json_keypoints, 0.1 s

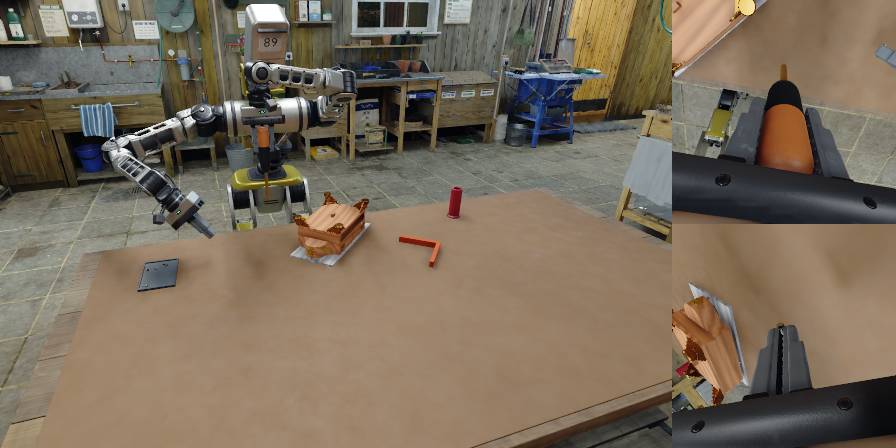R 454 -242 848, 19 63 -75, -30 -69 -66, 2. L 402 -57 1078, 0 0 -100, 0 -100 0, 33. Base. Camera 1610 -195 1407, -86 25 -44, 29 96 0
{"right": {"points": [431.3, -317.6, 938.2, 457.1, -234.1, 855.4, 450.7, -249.2, 841.0]}, "left": {"points": [401.9, -57.2, 1197.6, 402.2, -84.0, 1077.7, 402.2, -30.7, 1077.6]}, "base": [0.0, 0.0, 0.000]}

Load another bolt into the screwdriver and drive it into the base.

{"right": {"points": [418.9, -299.5, 933.0, 443.6, -205.7, 861.6, 444.3, -219.6, 846.6]}, "left": {"points": [402.4, -56.7, 1198.5, 402.7, -67.1, 1078.5, 402.7, -46.6, 1078.5]}, "base": [0.1, 0.0, 0.000]}
